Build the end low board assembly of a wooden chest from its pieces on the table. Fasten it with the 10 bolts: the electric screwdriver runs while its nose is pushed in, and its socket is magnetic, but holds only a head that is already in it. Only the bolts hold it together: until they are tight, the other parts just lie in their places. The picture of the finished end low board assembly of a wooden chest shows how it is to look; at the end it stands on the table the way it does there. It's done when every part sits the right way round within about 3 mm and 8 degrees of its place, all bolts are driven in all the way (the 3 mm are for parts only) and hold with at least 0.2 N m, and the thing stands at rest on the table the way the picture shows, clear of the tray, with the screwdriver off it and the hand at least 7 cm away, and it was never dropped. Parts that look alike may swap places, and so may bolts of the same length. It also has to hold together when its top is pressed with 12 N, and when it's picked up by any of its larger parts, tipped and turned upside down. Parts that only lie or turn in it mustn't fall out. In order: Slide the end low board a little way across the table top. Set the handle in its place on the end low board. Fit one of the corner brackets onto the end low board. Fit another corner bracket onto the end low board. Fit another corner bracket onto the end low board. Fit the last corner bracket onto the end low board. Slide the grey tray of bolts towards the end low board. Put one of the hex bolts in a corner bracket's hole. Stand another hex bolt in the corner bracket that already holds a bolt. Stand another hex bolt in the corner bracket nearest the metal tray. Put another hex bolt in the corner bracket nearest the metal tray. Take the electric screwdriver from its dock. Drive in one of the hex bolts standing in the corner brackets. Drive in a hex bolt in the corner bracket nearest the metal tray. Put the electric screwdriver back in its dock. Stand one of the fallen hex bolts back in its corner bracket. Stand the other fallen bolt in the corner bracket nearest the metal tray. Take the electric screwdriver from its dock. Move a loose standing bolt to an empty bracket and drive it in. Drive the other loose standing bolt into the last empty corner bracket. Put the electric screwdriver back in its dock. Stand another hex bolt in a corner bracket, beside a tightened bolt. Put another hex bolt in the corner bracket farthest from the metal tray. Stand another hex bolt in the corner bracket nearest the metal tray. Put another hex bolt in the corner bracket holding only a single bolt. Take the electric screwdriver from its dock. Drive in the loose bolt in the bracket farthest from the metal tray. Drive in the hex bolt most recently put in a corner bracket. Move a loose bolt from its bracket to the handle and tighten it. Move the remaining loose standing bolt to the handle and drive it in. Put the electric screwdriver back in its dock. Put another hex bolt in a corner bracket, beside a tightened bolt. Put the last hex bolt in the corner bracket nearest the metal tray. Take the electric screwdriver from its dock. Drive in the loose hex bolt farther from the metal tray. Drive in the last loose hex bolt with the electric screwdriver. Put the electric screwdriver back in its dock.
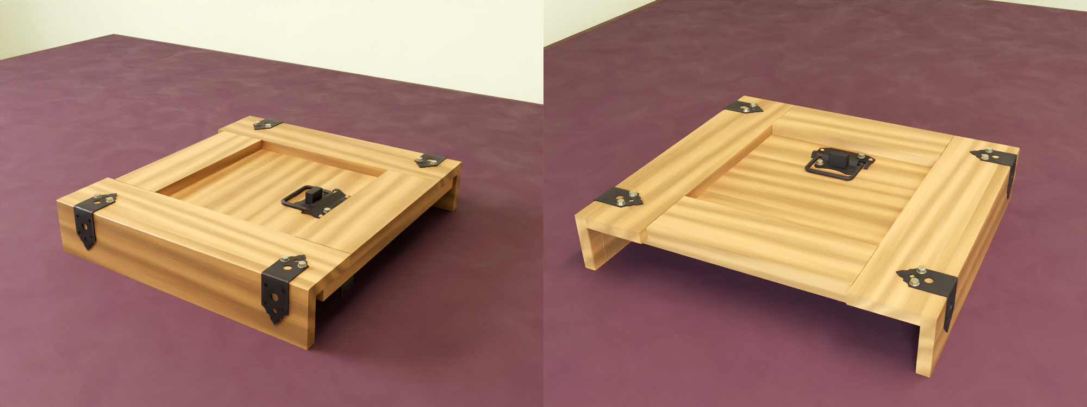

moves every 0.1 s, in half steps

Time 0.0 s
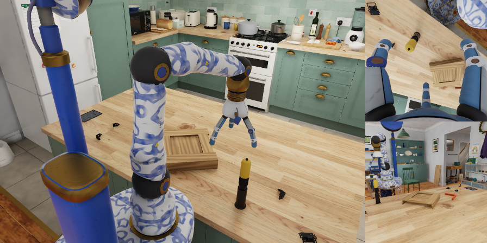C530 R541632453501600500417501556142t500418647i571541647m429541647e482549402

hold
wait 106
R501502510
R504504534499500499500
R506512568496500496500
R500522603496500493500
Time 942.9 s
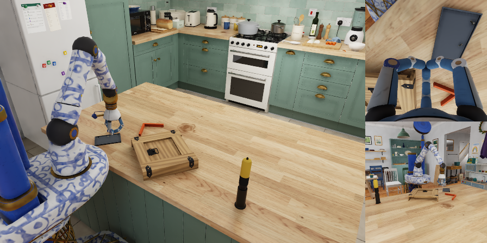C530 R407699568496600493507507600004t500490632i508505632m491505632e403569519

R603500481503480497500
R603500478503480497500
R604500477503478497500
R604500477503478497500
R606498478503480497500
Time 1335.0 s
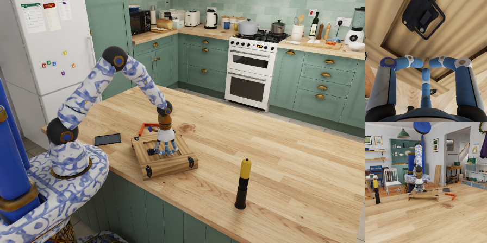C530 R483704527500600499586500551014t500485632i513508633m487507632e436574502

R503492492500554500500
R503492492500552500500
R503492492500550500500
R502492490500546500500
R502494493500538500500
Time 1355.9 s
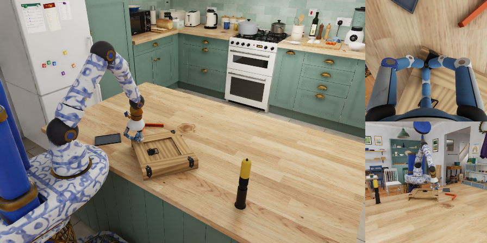C530 R439705560486598515596510528012t500486632i512507632m488507633e422571512

R501484499
R503482497497500497500
R507484493492500494500
R510486488484500488500
R515488484479500484500
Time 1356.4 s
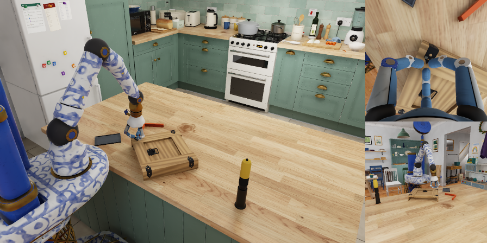C530 R441701558492599507596506527013t500486632i512507632m487508633e417569513

R515488486482500484500
R512492489488500487500
R506496495493500493500
hold
hold
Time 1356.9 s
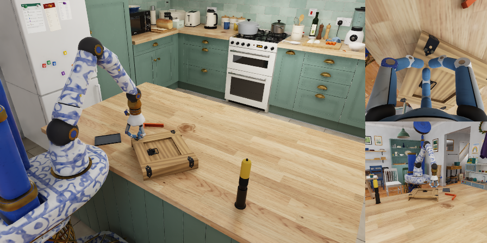C530 R444700555499600500596501527013t500486632i512507632m487508633e410568516

hold
hold
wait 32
R500498500
R500486500
R500470500
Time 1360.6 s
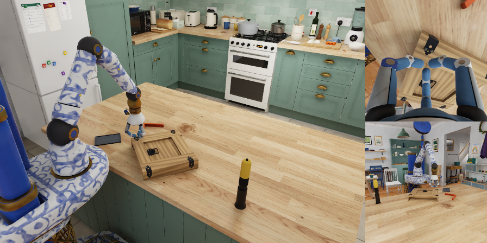C530 R443697556499600500596501527013t500486632i512507632m487508633e409568516

R501472499
hold
hold
hold
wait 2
Rt500495504i504502504m496502503
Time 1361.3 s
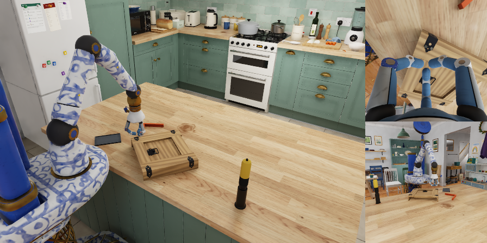C530 R444695555499600499596501527013t500486632i512507632m487508633e408566514

Rt500480513i519511514m482510513
Rt500457517i540523517m460523517
Rt500443510i551530510m449529510
Rt500453502
Rt500472497i524514496m476514496
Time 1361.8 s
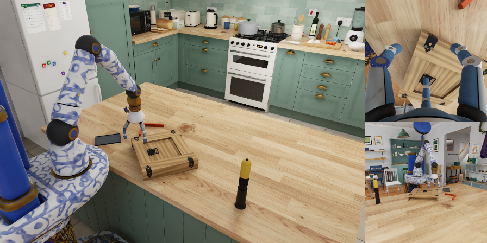C530 R444695555499600499596501527125t500429649i561535650m439535650e408566514

hold
hold
Rt500499499
hold
B500499500
